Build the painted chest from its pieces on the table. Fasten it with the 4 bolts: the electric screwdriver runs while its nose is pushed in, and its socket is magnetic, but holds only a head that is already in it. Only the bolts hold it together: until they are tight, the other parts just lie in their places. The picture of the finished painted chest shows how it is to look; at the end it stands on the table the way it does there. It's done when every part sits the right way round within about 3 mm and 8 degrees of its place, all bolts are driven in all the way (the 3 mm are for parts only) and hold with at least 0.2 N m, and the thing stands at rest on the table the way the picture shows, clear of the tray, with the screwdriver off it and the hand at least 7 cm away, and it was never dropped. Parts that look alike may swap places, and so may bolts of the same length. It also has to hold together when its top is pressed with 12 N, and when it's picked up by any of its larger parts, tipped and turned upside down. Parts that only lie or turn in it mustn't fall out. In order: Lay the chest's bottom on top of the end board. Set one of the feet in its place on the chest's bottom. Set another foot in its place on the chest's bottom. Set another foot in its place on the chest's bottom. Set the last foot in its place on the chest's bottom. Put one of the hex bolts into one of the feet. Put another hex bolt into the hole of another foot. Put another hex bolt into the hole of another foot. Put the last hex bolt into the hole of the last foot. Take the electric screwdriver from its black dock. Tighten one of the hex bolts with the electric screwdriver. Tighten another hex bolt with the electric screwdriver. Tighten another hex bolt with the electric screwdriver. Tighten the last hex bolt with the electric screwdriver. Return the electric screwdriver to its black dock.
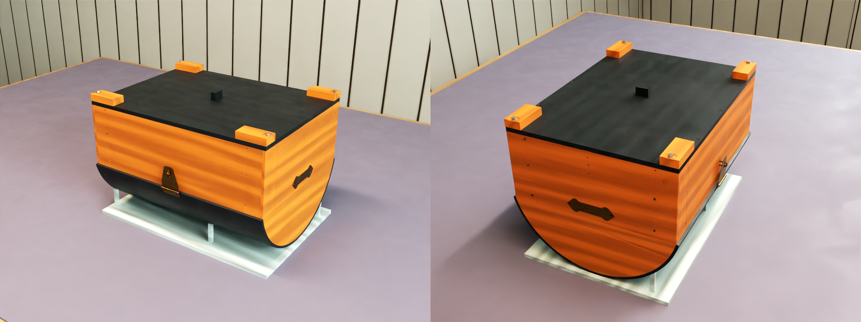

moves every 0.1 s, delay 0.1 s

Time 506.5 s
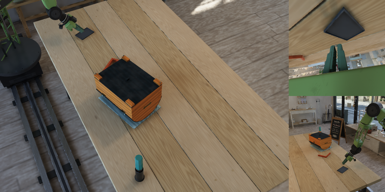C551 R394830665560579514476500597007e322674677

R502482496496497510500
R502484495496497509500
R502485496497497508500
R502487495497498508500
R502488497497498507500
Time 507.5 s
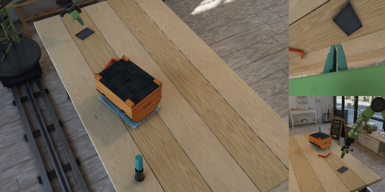C551 R396814660533594508466504594006e316661689

R504483492496496509500
R504480491495496511500
R505477489493496513500
R507473488492495514500
R508472487491494515500
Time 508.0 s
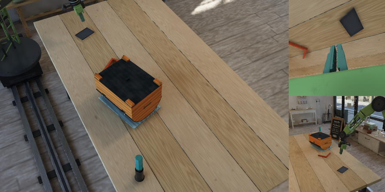C551 R399803655514599500459505591006e316659693

R509473486491494515500
R509475488492495513500
R508478489493495511500
R508480490494496508500
R508484492496498505500
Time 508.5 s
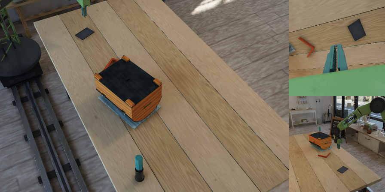C551 R403789648492599486449508585006e321661697

R506490494
R504495496
R501498499500500501500
R500499500
hold
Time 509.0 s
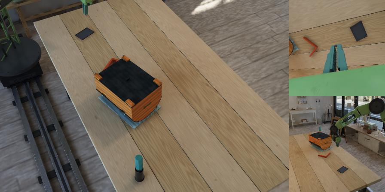C551 R405785646488598484448508585006e323663698

hold
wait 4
B501498500
B505495500
B511492500
B517488499
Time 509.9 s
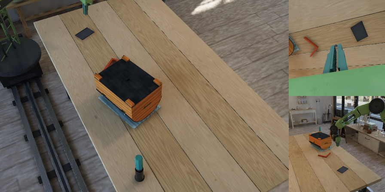C551 R406784644488598484448508585006e323663697

B521484499
B526480499
B530476499
B535473498
B539470498
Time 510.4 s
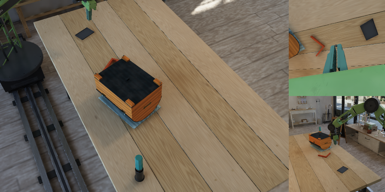C551 R414785629488598484448508585006e330663683

B543467498
B547465499
B550462498
B552460498
B555458498
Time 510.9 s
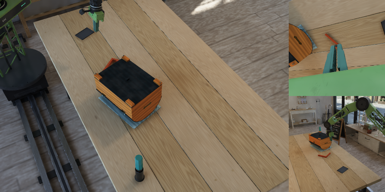C551 R428785600488598484449508585006e344663657

B557457498
B558456498
B559456497
B560456497
B560455498
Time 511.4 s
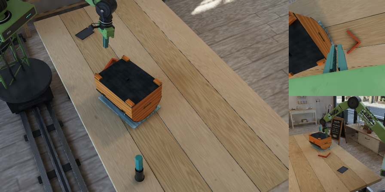C551 R445785565488598484449508586006e362663622

B559455498
B559456498
B558458497
B556459498
B554461498
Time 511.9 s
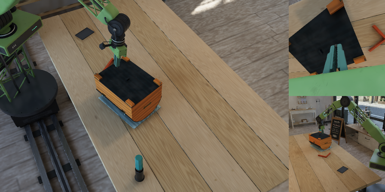C551 R463785528488598484450508586006e380663586

B551463498
B548465498
B545467498
B541470498
B537474499
